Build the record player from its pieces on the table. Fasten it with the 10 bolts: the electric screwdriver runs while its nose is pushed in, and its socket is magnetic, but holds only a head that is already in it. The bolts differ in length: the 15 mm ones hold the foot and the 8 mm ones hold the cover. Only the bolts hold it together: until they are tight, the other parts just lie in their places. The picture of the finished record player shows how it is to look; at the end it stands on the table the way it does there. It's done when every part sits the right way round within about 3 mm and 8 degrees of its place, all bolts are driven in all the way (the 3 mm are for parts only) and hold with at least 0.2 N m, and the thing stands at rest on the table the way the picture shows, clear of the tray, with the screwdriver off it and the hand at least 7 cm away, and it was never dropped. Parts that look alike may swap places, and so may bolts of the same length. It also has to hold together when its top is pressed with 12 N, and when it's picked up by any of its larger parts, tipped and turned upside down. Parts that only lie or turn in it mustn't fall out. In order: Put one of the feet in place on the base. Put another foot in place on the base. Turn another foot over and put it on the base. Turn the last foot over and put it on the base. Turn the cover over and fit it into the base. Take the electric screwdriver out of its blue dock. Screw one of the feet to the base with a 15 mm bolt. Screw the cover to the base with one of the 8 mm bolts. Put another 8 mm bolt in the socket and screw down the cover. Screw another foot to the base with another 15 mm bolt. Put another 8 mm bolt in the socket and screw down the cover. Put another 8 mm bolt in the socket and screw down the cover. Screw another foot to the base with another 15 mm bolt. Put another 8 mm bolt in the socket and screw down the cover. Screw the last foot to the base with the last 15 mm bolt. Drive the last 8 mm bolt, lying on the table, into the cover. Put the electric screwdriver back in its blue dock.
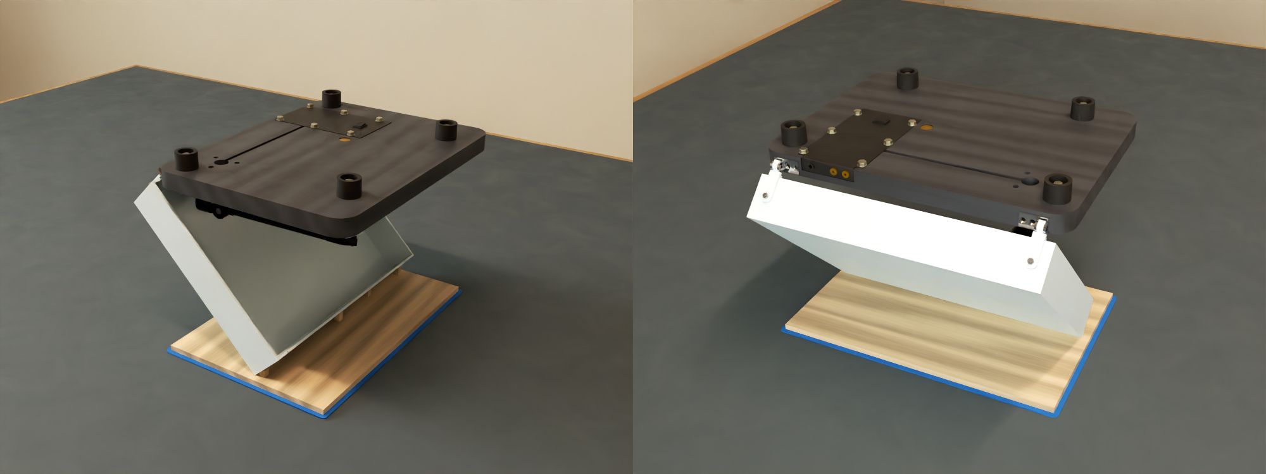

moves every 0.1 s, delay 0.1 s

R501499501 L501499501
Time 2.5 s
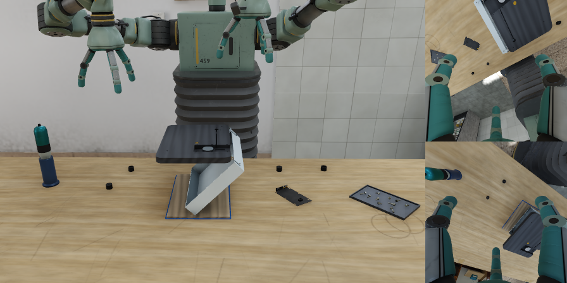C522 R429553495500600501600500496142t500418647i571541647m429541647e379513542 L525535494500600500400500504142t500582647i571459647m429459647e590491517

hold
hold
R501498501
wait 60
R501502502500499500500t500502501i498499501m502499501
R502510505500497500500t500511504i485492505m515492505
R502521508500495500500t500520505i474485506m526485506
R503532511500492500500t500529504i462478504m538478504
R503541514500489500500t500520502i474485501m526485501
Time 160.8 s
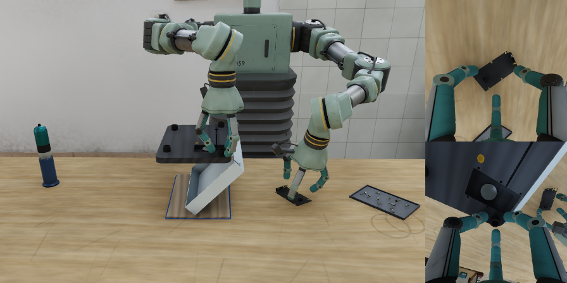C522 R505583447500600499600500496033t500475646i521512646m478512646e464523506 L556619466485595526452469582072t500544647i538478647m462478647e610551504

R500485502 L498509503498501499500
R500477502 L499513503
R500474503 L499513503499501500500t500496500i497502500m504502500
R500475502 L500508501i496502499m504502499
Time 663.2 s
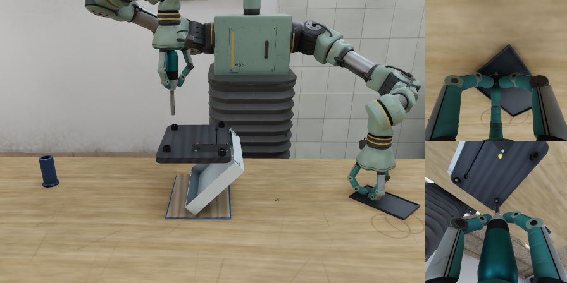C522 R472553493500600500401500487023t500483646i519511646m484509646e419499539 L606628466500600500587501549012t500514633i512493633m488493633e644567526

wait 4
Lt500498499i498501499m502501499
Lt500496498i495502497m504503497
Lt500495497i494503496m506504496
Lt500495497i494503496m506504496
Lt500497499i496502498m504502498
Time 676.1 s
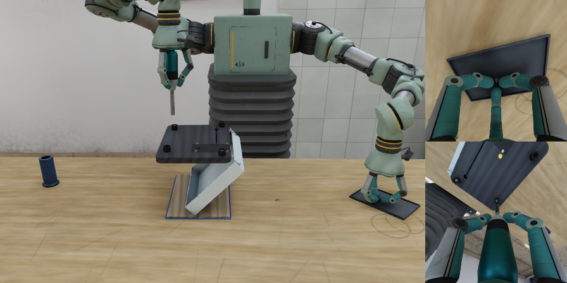C522 R472553493500600500401500487023t500483646i519511646m484509646e419499539 L610629460499600500584501445012t500514633i512493632m488493632e644560522

L500500501
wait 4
Lt500498499i498502498m503502498
L500500502t500496498i495503497m505503497
Lt500495497i493504495m507504495
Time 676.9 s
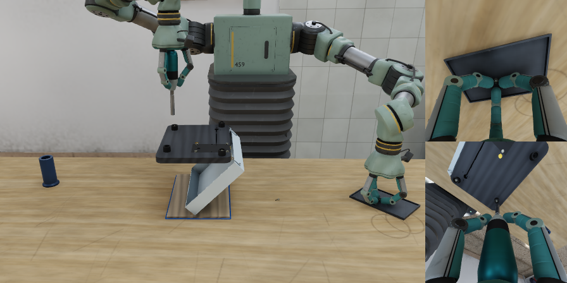C522 R472553493500600500401500487023t500483646i519511646m484509646e419499539 L610629460499600500584501445010t500513632i511494631m489494632e643560522

Lt500497499i496502498m504502498
Lt500497499i496502498m504502498
Ri469480477m531483476
L500499501t500497499i496503498
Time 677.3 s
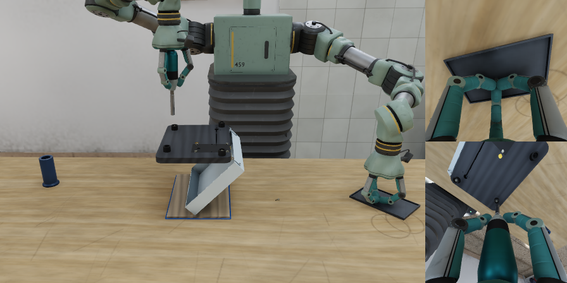C522 R472553493500600500401500487023t500483646i519511646m484509646e419499539 L610630460499600500584501445001t500509630i507495630m494497629e644561522

Lt500498500i497502499m502501500
Ri469481477 Lt500499501i498501500m501500501
Lt500499500
Lm502501500
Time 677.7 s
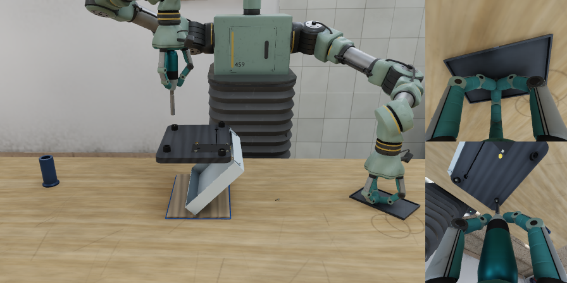C522 R472553493500600500401500487023t500483646i519511646m484509646e419499539 L610629460499600500584501445000t500508631i507496631m494496630e643561522

Lt500498499m502501499
Rm530482477 Li497502499
hold
hold
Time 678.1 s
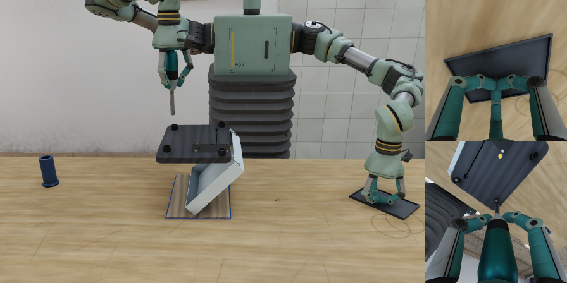C522 R472553493500600500401500487023t500483646i519511646m484509646e419499539 L610629460499600500584501445000t500508631i507496631m494496631e643561522

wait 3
Li497502498
L500498501
Rt501527484 L500497501
Rt501527484 L500495501
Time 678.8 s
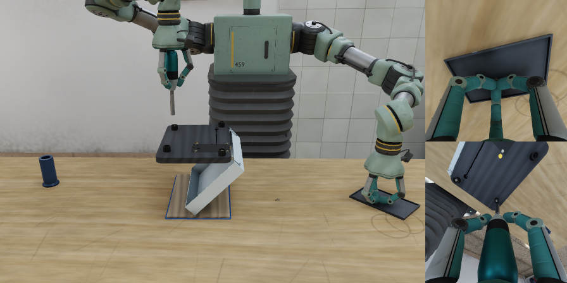C522 R472553493500600500401500487023t500483646i519511646m484509646e419499539 L609629460499600500584501445000t500508631i507496631m494496631e643560522

Rt501527484 L500492501
Rt501527484 L500490501
Rt501527484 L500490501
Rt501527484 L500490501
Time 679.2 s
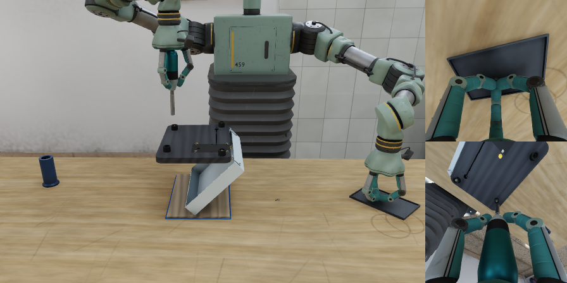C522 R472553493500600500401500487023t500483646i519511646m484509646e419499539 L610627460499600500584501445000t500508631i507496631m494496631e644559522

L500492501
hold
hold
hold
